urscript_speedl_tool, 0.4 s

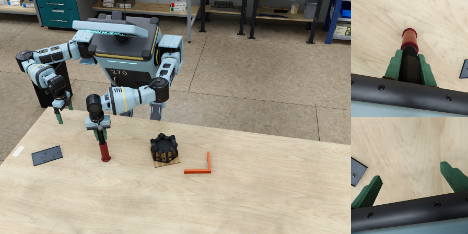R -636 1227 1531, 0 100 0, 23 0 97, 110. L -396 1188 1299, 0 100 1, -99 0 -11, 28. Base. Camera 2098, -2 64 77, 100 3 0

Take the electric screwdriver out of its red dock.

speedl(in_tool([0.000, 0.000, 0.000, 0.00, 0.00, 0.00]), a=5) # right
rq_move(0) # right
speedl(in_tool([0.003, 0.001, -0.036, 0.00, 0.00, 0.00]), a=5) # left
rq_move(255) # left
set_base([0.000, 0.000, 0.000])
